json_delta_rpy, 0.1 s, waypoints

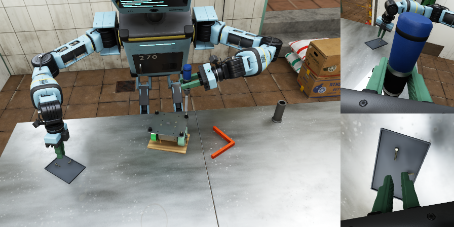R 624 -432 70, 21 -7 -98, -97 12 -22, 14. L 506 91 301, 3 -97 -25, -100 -3 0, 31. Base. Camera 1383 -7 948, -74 3 -67, 7 100 -3

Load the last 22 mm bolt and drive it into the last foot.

{"right": {"position": {"x": 6.4, "y": -19.6, "z": -16.0}, "rotation": {"roll": 3.0, "pitch": 7.9, "yaw": -9.5}}, "left": {"position": {"x": -0.1, "y": 0.0, "z": 1.8}, "rotation": {"roll": 0.1, "pitch": 0.2, "yaw": 0.6}, "grip": 0.00}, "base": {"forward": 0.0, "left": -0.1, "turn_left": 0.0}}
